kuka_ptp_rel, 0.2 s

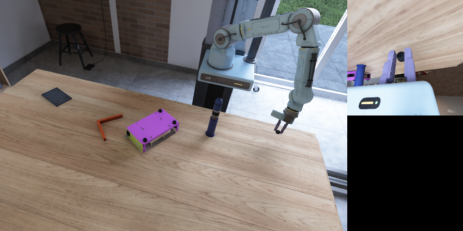R joints -59 55 -11 104 -51 23 110, 449 370 56, 38 -14 -91, 34 94 0, 18. Torso joints 564. Base. Camera 1322 -8 825, -71 -14 -69, -26 96 7

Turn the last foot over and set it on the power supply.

PTP_REL {A1 1.21, A2 -3.36, A3 1.76, A4 0.74, A5 -0.26, A6 3.13, A7 -2.73}
GRIP(13.1)
